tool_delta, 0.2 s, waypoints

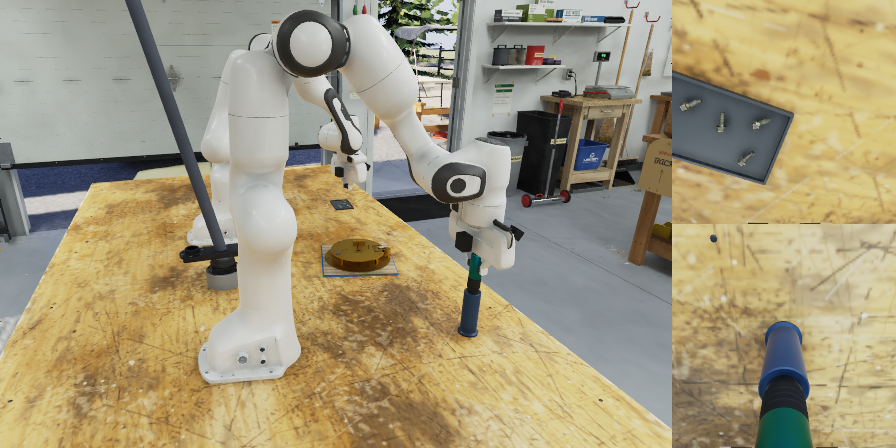R 321 475 954, 1 100 0, 31 0 -95, 30. L 49 550 1820, 0 100 -1, 56 -1 -83, 14. Camera 654, 0 37 93, 100 0 0

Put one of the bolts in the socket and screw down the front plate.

R500499500501500500471 L510462508501500494500
